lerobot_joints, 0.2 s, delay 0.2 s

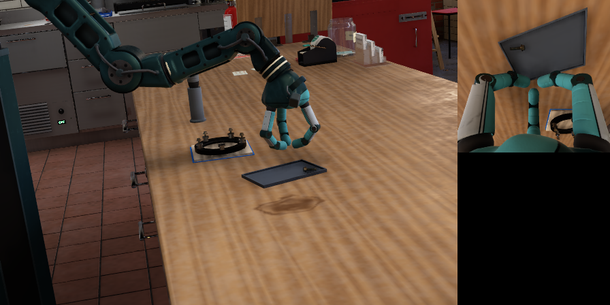R joints -16 29 77 -12 -68 -162, 588 123 805, -1 0 -100, -100 3 2, 15, tips 0 -16 137, 14 8 137, -14 8 137. Torso joints 647. Base. Camera 995 -1219 1194, -36 89 -27, 93 35 -11
{"j1.pos": -15.8, "j2.pos": 29.0, "j3.pos": 76.6, "j4.pos": -11.6, "j5.pos": -68.4, "j6.pos": -161.7, "grip.pos": 10, "thumb_x.pos": 0.0, "thumb_y.pos": -15.9, "thumb_z.pos": 136.8, "index_x.pos": 13.9, "index_y.pos": 8.0, "index_z.pos": 136.5, "middle_x.pos": -13.9, "middle_y.pos": 8.0, "middle_z.pos": 136.5, "t1.pos": 646.7, "forward.pos": 0.0, "left.pos": 0.0, "turn_left.pos": 0.0}

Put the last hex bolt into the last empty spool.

{"j1.pos": -11.2, "j2.pos": 34.6, "j3.pos": 62.4, "j4.pos": -11.8, "j5.pos": -58.8, "j6.pos": -161.6, "grip.pos": 10, "thumb_x.pos": 0.0, "thumb_y.pos": -15.9, "thumb_z.pos": 136.9, "index_x.pos": 13.9, "index_y.pos": 7.6, "index_z.pos": 136.6, "middle_x.pos": -13.6, "middle_y.pos": 8.4, "middle_z.pos": 137.1, "t1.pos": 646.7, "forward.pos": 0.0, "left.pos": 0.0, "turn_left.pos": 0.0}
